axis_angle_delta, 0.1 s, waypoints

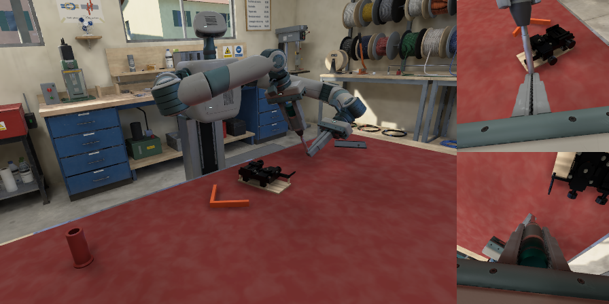R 612 16 218, 7 41 -91, -94 -27 -19, 34. L 623 78 103, -15 -82 -56, -98 17 0, 3. Base. Camera 1245 -705 481, -79 51 -35, 57 82 -7

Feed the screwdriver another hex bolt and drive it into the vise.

right position: 0.0 0.1 0.0; rotation: 0.22 -0.44 0.87 0.2; gripper: 0.0
left position: -0.1 0.0 0.0; rotation: -0.91 -0.18 0.37 0.1; gripper: 0.0
base: 0.0 0.0 0.0
